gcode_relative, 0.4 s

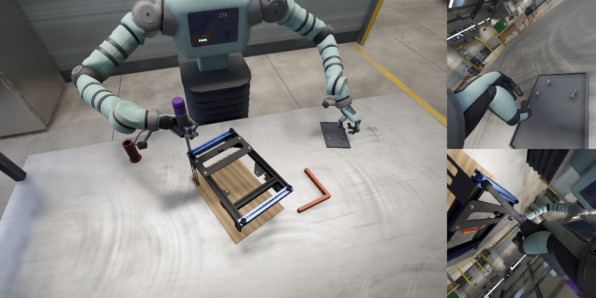R 528 -132 259, 70 70 -17, -72 67 -19, 0, tips 31 55 85, 16 28 61, 5 27 61. L 432 492 19, 19 -5 -98, -81 -58 -12, 5, tips 14 -27 90, 15 -52 92, 6 -37 63. Base. Camera 993 -133 744, -63 10 -77, 20 98 -4

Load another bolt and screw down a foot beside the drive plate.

T1 G91 G1 X0.6 Y0.6 Z-2.5
T2 G91 G1 X0.0 Y0.0 Z0.0 A0.0 B0.0 C0.0 S4.6
